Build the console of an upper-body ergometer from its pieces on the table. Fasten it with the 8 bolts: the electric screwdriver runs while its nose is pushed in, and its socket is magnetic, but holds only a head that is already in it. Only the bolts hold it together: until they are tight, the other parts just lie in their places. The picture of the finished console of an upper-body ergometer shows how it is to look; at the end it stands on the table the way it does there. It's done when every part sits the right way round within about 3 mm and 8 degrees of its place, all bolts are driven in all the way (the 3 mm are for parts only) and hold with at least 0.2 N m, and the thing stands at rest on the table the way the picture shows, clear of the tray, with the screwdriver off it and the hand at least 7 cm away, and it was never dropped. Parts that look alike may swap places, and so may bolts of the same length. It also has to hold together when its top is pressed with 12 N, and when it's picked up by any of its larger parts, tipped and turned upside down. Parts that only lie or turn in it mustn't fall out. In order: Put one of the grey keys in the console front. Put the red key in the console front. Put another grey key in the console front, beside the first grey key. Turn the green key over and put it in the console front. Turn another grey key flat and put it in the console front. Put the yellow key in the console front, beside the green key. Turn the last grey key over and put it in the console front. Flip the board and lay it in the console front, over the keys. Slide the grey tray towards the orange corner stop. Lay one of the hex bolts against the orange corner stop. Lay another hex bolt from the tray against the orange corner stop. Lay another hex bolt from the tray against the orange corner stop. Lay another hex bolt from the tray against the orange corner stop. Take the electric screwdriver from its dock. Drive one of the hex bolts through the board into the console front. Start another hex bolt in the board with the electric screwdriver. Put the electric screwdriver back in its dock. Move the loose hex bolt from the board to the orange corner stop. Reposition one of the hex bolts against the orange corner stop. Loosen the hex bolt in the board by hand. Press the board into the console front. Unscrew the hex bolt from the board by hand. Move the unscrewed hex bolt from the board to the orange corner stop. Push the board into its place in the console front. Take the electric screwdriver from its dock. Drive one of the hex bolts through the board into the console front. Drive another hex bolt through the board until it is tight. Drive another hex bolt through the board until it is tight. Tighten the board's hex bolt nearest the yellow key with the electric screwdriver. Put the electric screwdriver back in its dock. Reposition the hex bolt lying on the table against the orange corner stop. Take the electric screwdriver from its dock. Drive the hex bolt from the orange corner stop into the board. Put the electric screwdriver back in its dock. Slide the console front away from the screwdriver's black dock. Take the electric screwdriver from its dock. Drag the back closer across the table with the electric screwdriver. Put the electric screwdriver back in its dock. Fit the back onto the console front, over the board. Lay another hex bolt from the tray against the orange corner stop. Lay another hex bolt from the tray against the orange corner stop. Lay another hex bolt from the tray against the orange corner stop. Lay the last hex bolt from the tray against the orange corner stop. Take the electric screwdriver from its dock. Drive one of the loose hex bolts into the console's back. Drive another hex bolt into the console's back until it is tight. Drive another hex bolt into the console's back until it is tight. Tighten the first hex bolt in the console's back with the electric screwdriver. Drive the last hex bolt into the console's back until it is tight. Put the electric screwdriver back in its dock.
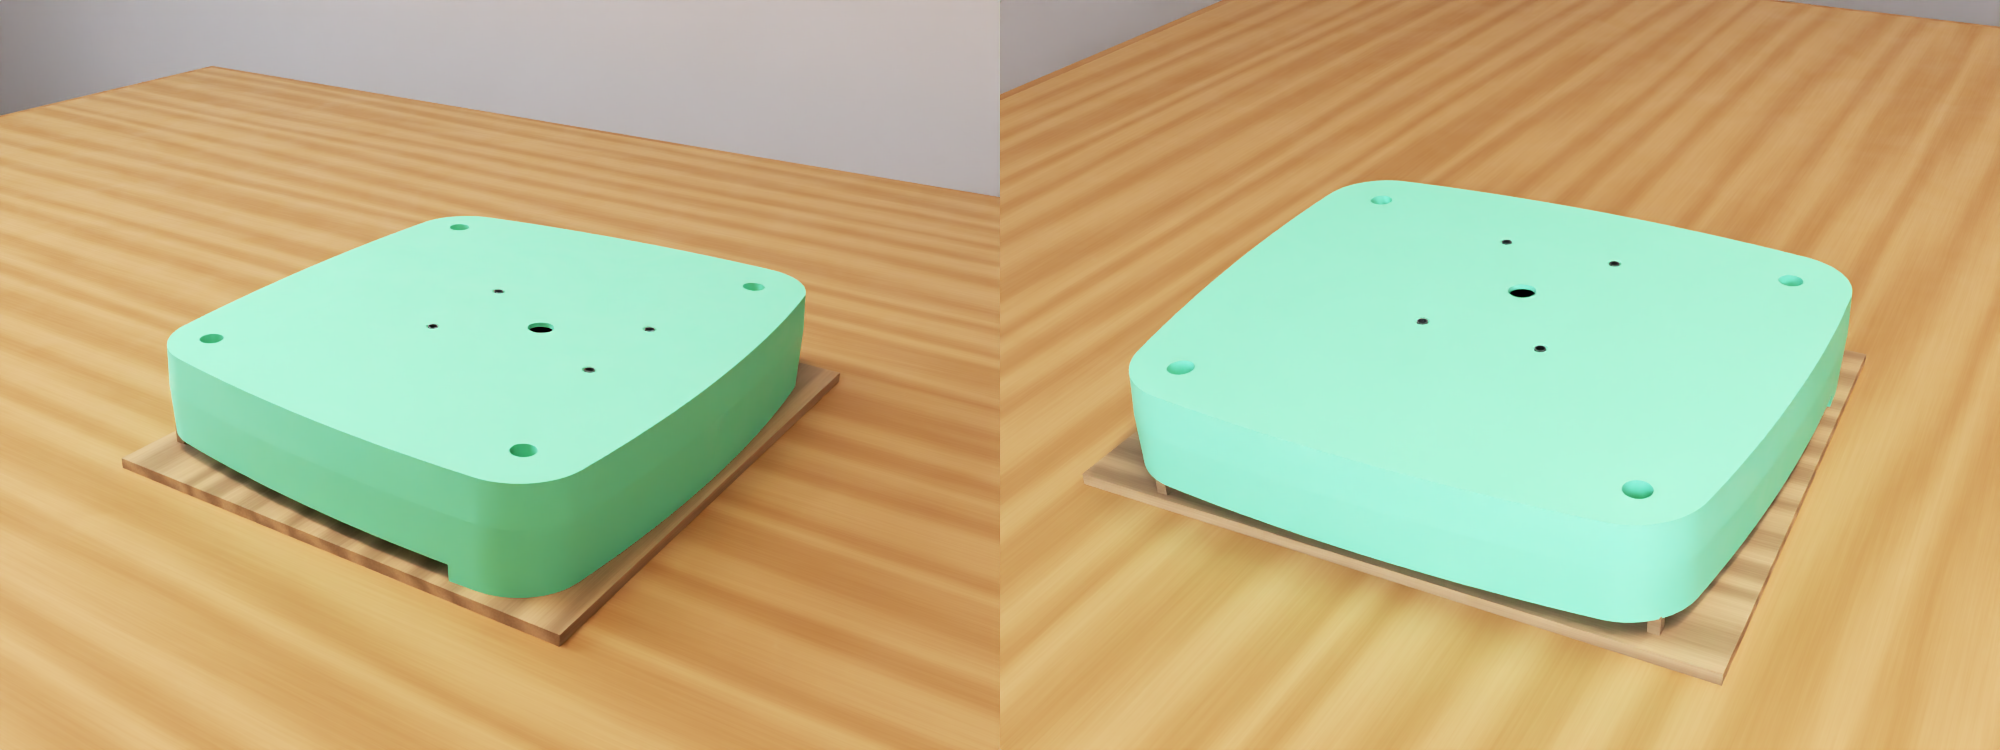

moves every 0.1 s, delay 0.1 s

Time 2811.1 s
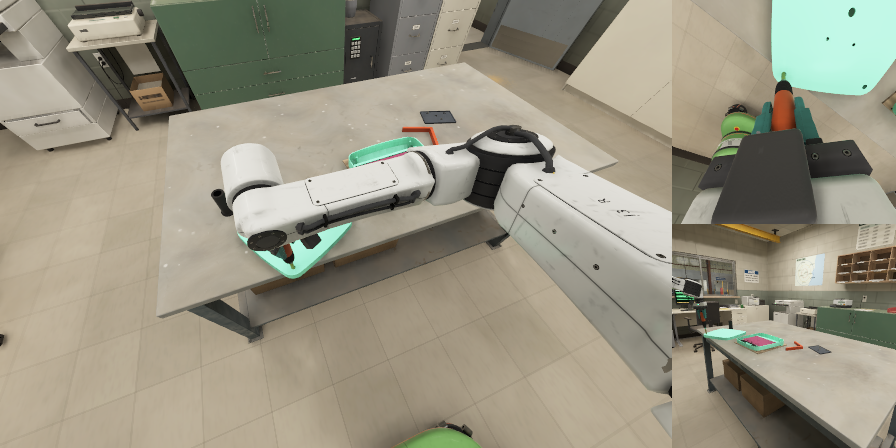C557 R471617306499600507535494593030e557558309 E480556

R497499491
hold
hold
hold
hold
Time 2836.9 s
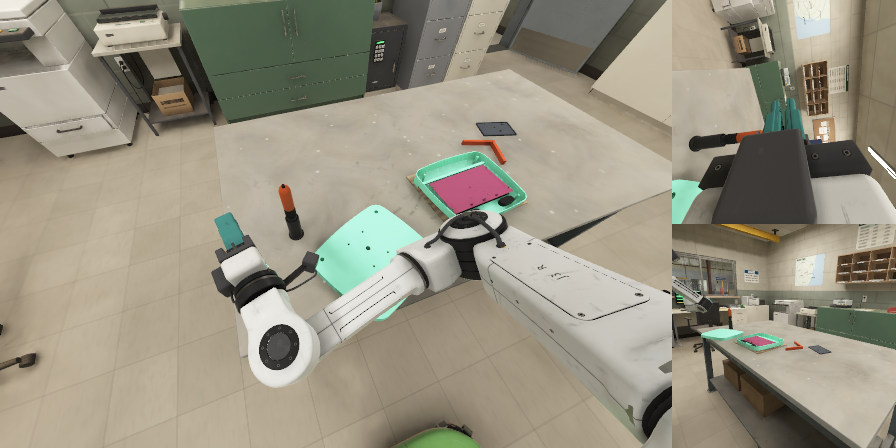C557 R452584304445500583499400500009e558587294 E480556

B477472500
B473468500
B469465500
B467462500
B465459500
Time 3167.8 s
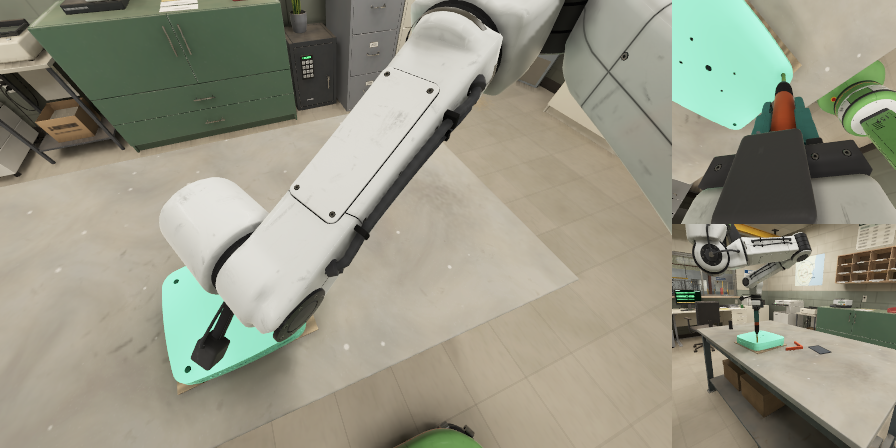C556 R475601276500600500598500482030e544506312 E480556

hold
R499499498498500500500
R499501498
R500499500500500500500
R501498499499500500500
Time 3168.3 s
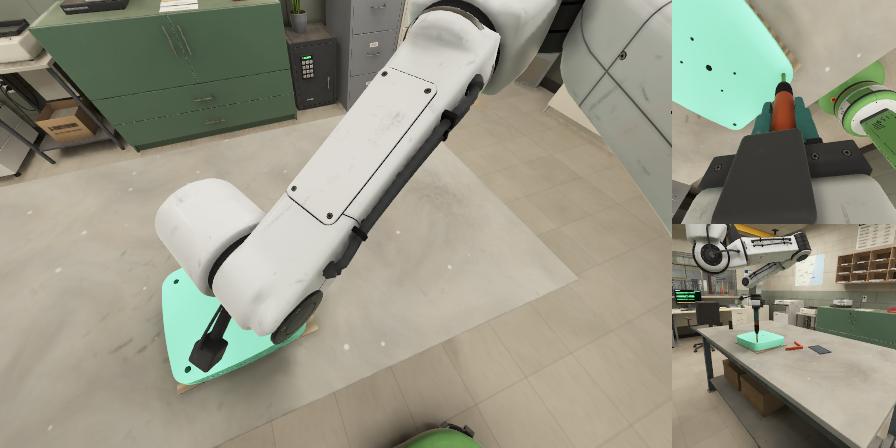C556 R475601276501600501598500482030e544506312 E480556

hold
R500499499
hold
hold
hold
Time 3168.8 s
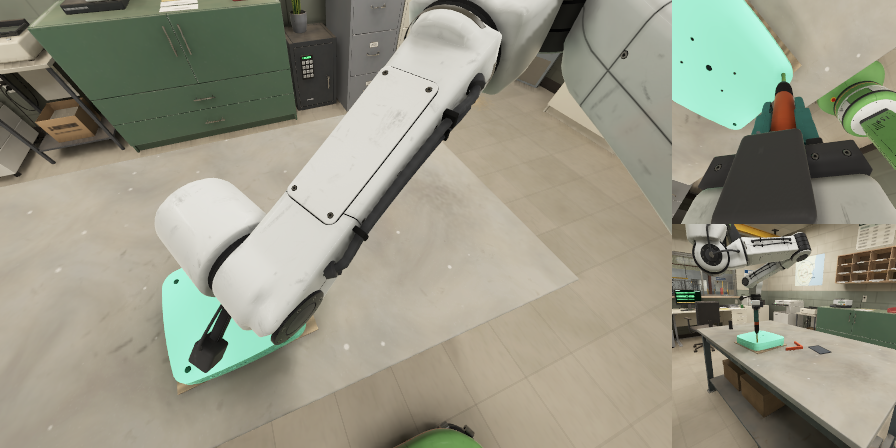C556 R475600276501600501598499482030e544506312 E480556

hold
hold
hold
hold
R500499499498500500500
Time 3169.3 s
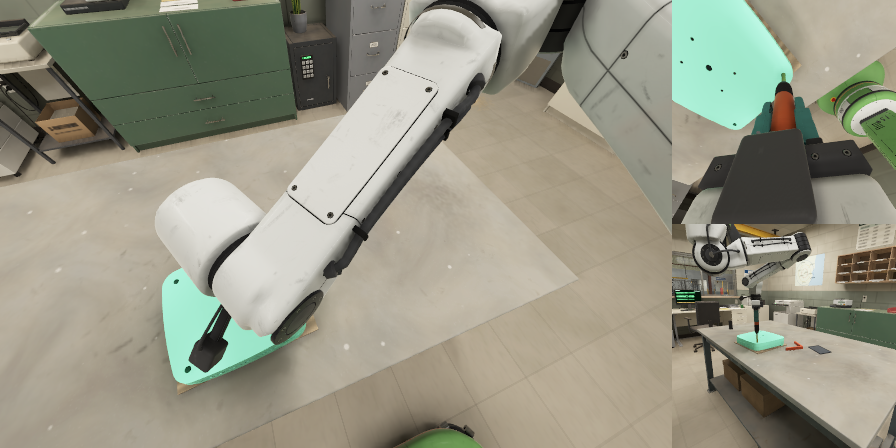C556 R475600276501600501598499482030e544506312 E480556

R500499501
hold
R499499500
R499499499
R499499498
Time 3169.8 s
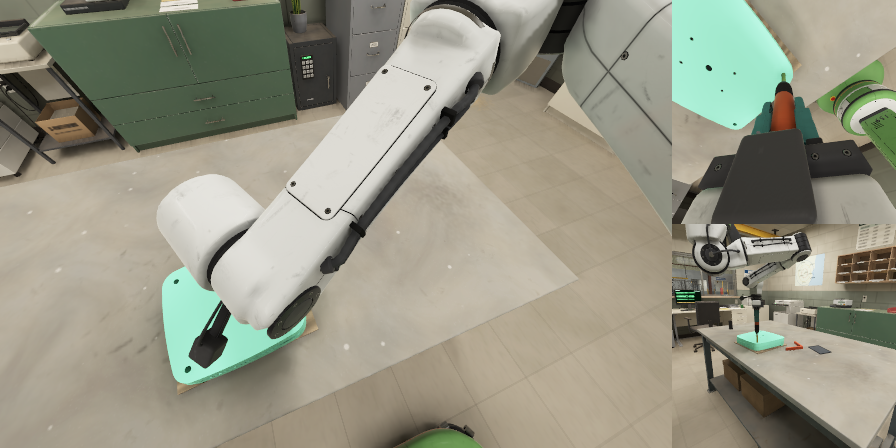C556 R475600277501600500598499482030e544507312 E480556

R500499498
hold
R501499498
R502499498
R502499499
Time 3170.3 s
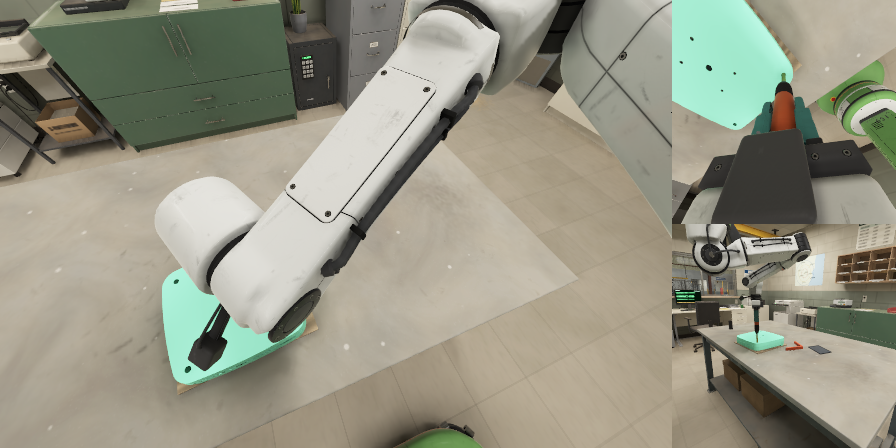C556 R475601276501600501598499482030e544506312 E480556

hold
R500499501
hold
R499499501
R499499500
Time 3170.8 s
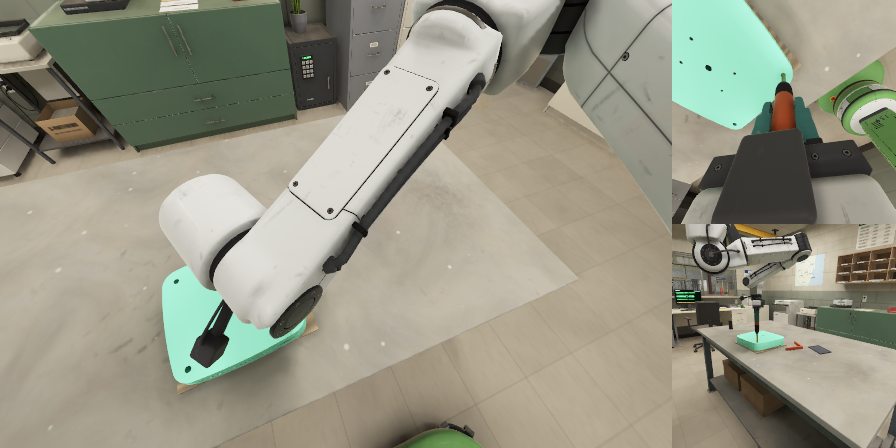C556 R475601277501600499598499482030e545507312 E480556

R498499499
R499499498
hold
R501499498
hold
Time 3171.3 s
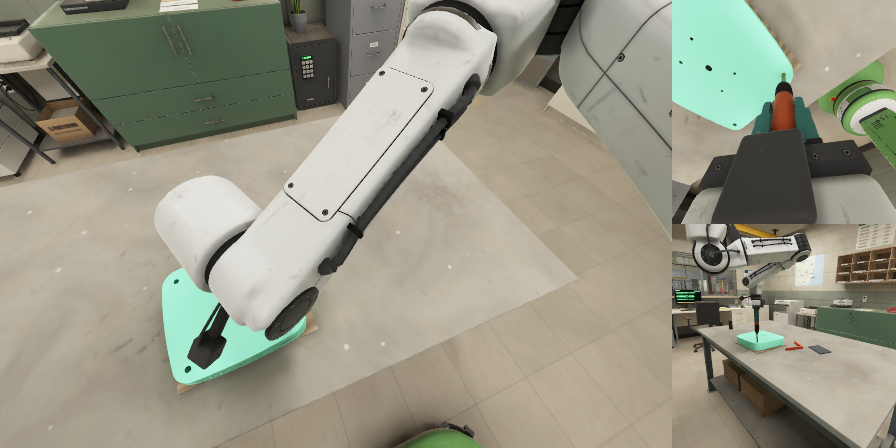C556 R474601276501600500598499482030e544507312 E480556

R500501499
R500502499
R500502499
R500501499
R500502499
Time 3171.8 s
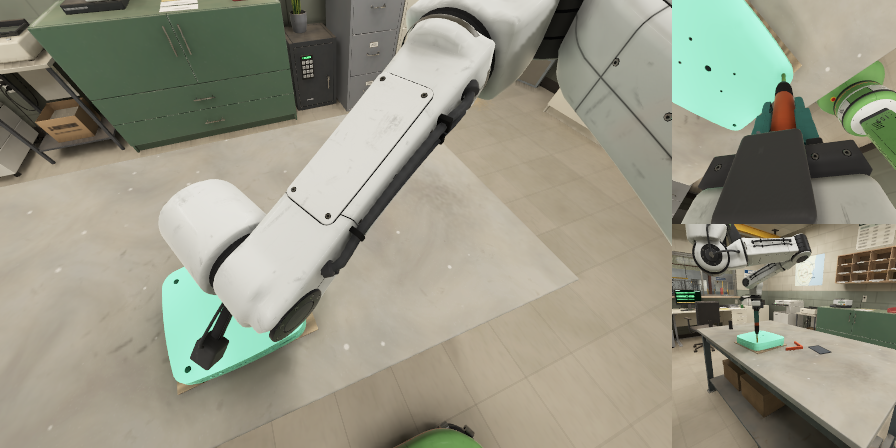C556 R475602276501600500598499482030e544508312 E480556

hold
R500498499
hold
hold
hold
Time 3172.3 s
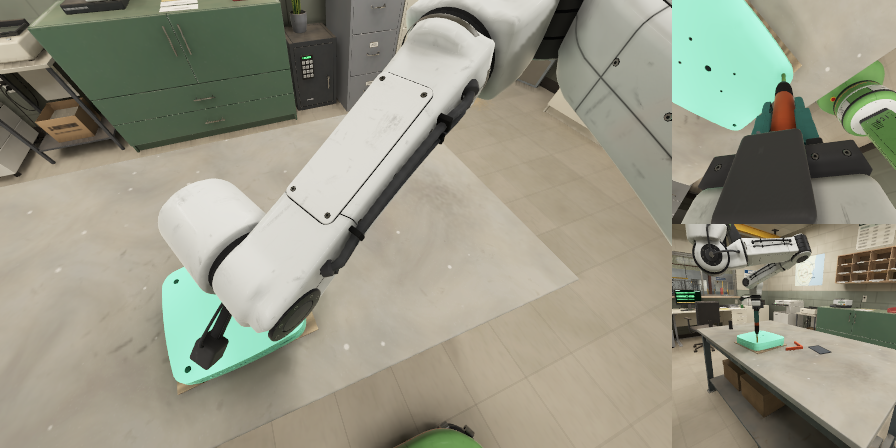C556 R475601276501600500598499482030e544508312 E480556

R500499499
hold
hold
hold
hold
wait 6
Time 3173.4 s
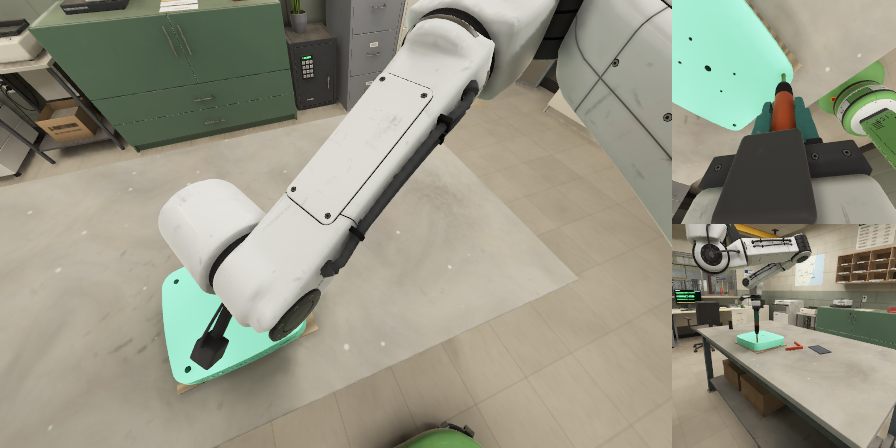C556 R475602276501600500598499482030e544508312 E480556

hold
hold
hold
hold
hold
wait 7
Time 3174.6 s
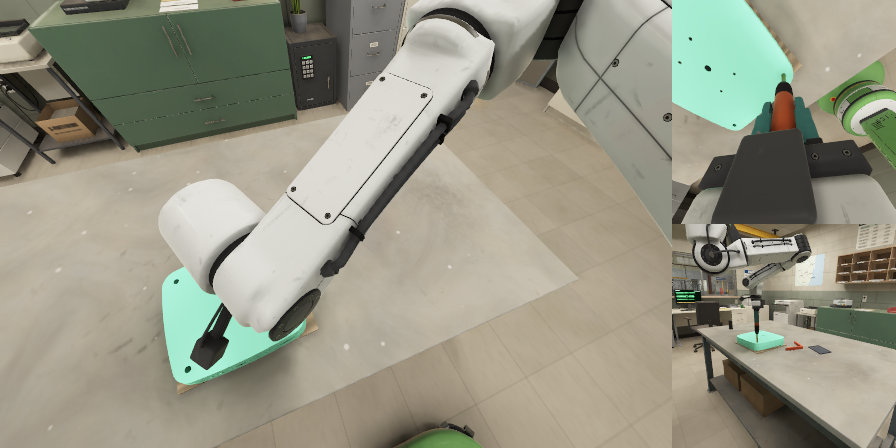C556 R475602276501600500598499482030e544508312 E480556

hold
hold
hold
hold
hold
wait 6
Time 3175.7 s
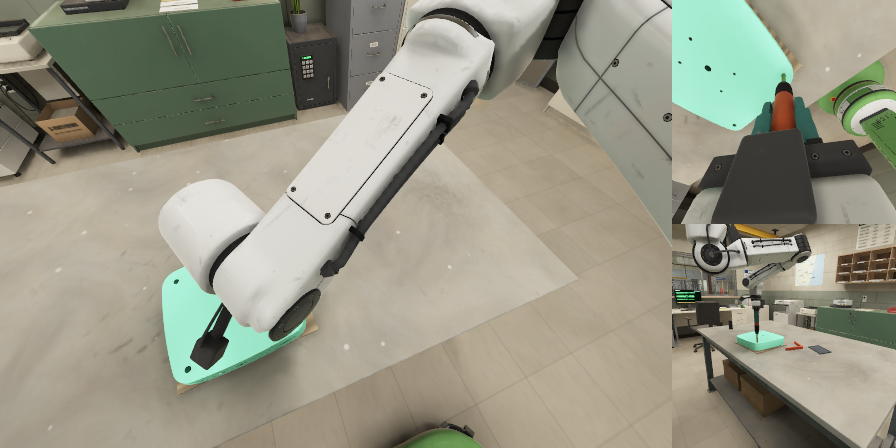C556 R475602276501600500598499482030e544508312 E480556

hold
hold
hold
hold
hold
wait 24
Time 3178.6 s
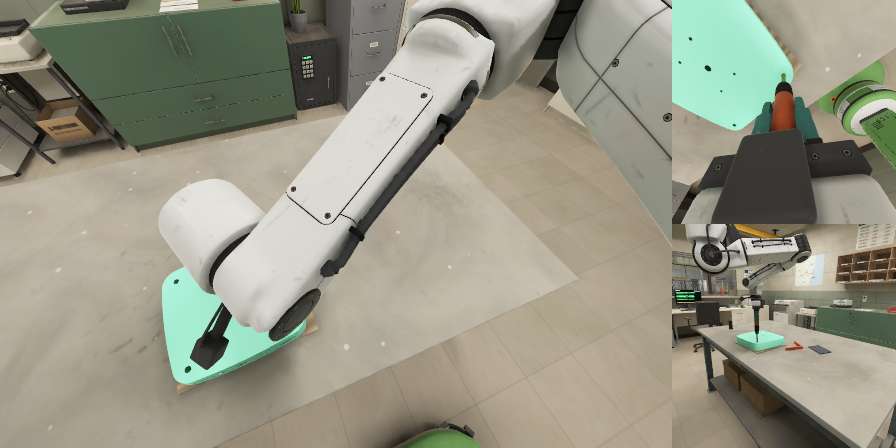C556 R475602276501600500598499482030e544508312 E480556

hold
hold
hold
hold
hold
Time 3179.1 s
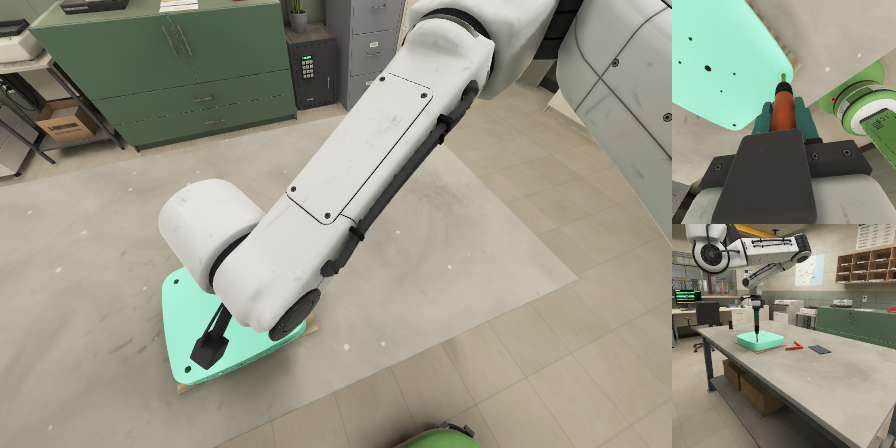C556 R475602276501600500598499482030e544508312 E480556

hold
hold
hold
hold
hold
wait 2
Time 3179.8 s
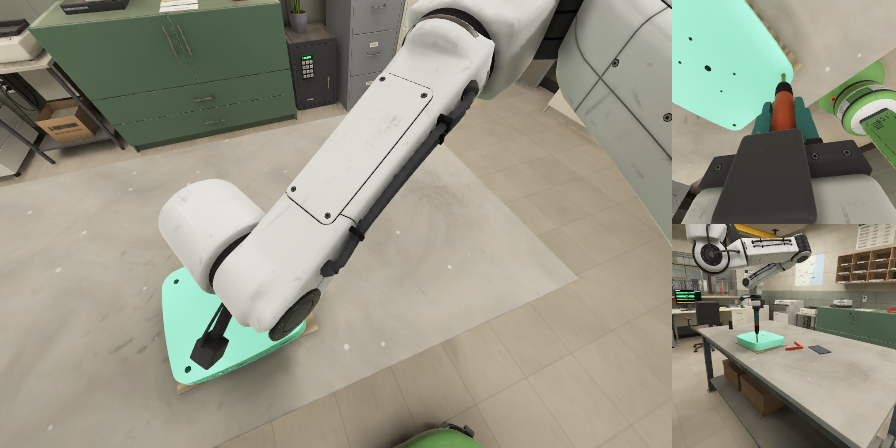C556 R475602276501600500598499482030e544508312 E480556

hold
hold
hold
hold
hold
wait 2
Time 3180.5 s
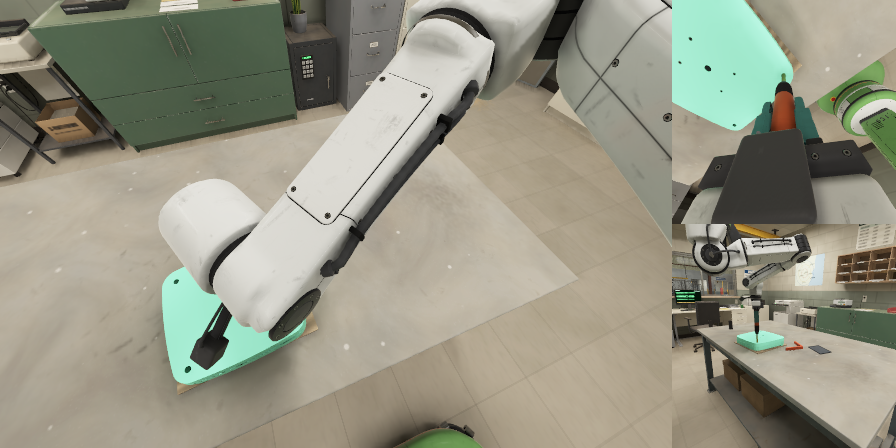C556 R475602276501600500598499482030e544508312 E480556

hold
hold
hold
hold
hold
hold
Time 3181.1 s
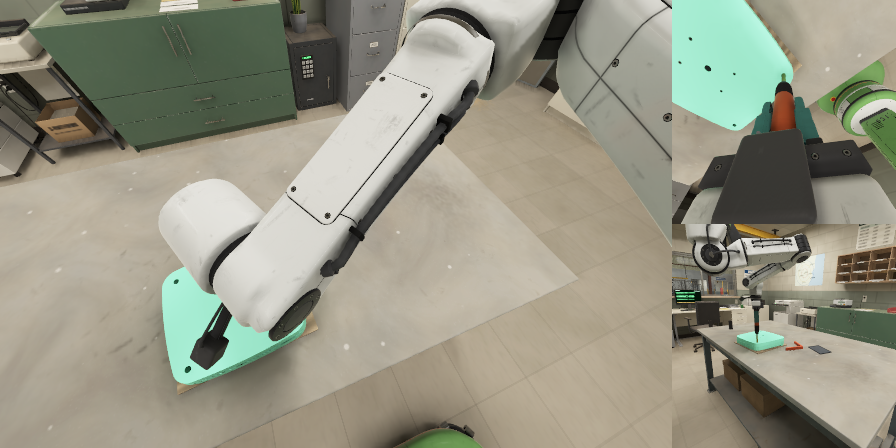C556 R475602276501600500598499482030e544508312 E480556

hold
hold
hold
hold
hold
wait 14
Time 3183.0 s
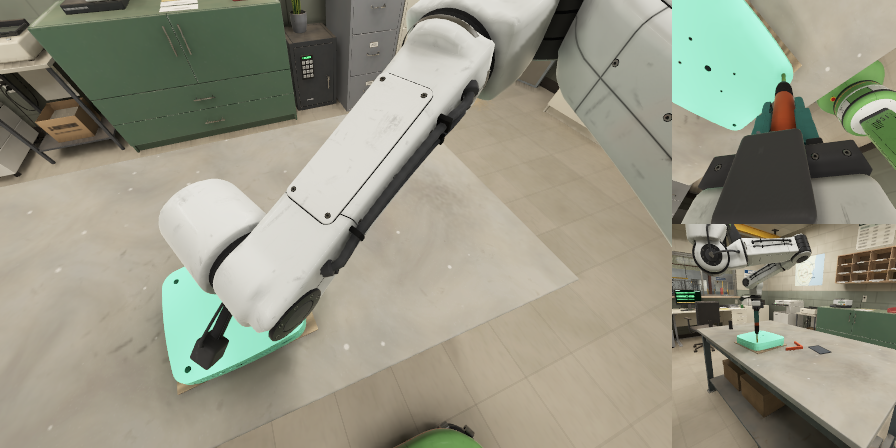C556 R475602276501600500598499482030e544508312 E480556

hold
hold
hold
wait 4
R501498500
hold
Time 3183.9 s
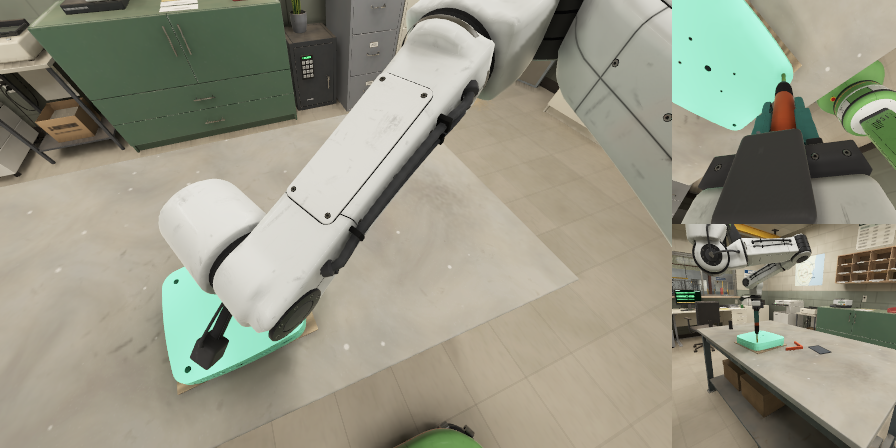C556 R475602276501600500598499482030e544508312 E480556

R502497501
R501496500
R501495500
R500495500
R500496500
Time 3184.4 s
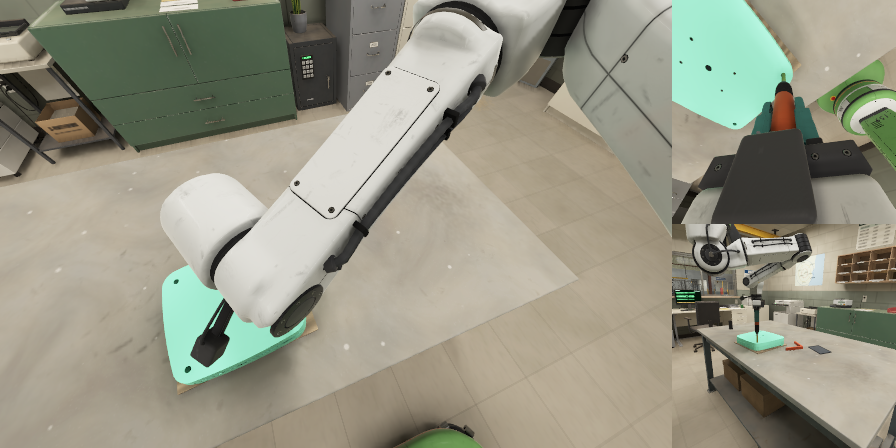C556 R475600277500600499598499482030e545507312 E480556

R500497500
hold
hold
hold
hold
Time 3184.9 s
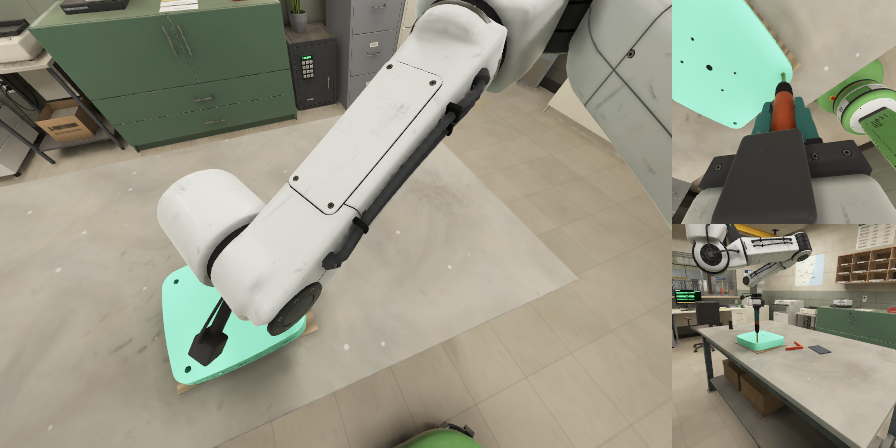C556 R475599277501600499598499482030e545507312 E480556

hold
hold
hold
hold
hold
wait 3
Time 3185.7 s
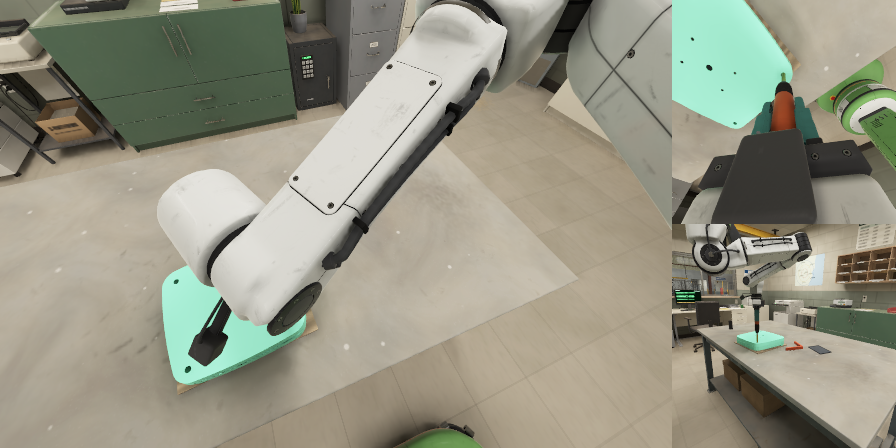C556 R475600277501600499598499482030e545507312 E480556

hold
hold
hold
hold
hold
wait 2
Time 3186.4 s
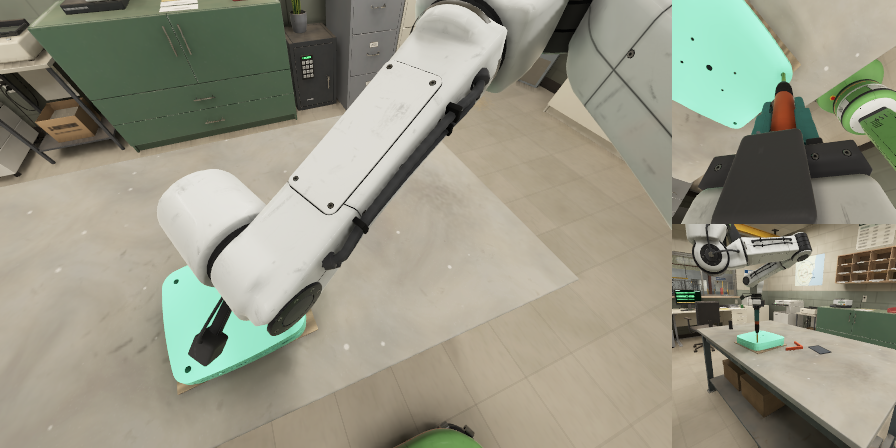C556 R475600277501600499598499482030e545506312 E480556

hold
hold
hold
hold
hold
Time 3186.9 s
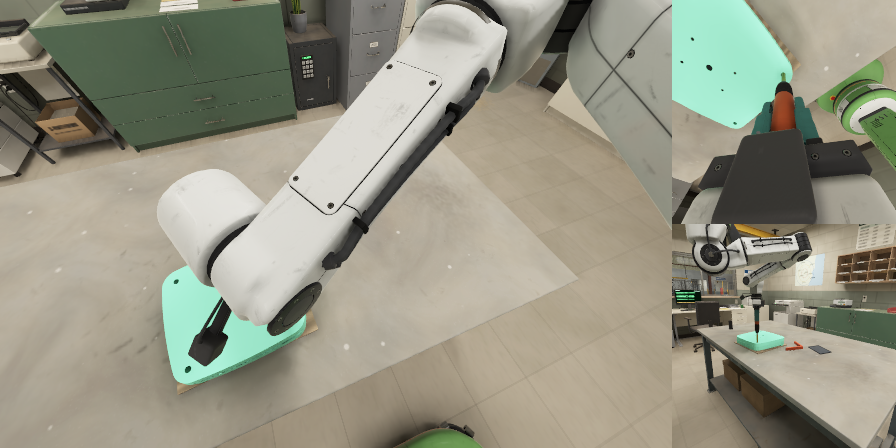C556 R475600277501600499598499482030e545506312 E480556

R500499499
R500499498
R500499497
R500498496
hold
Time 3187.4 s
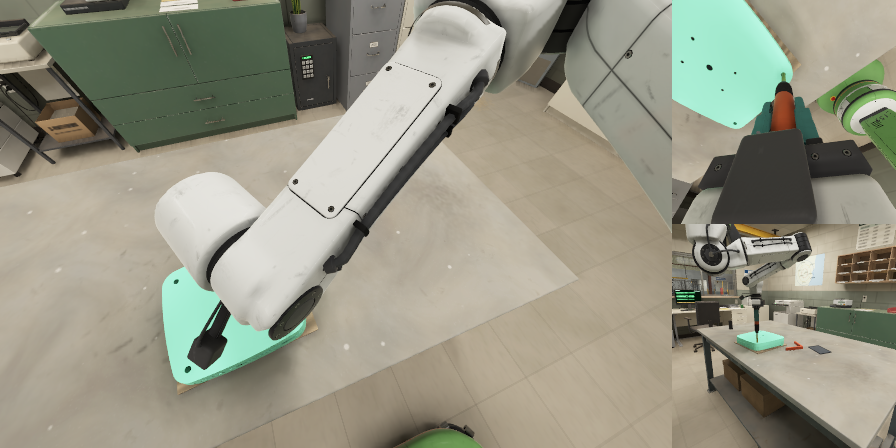C556 R475600276501600500598499482030e545506312 E480556

hold
hold
hold
hold
hold
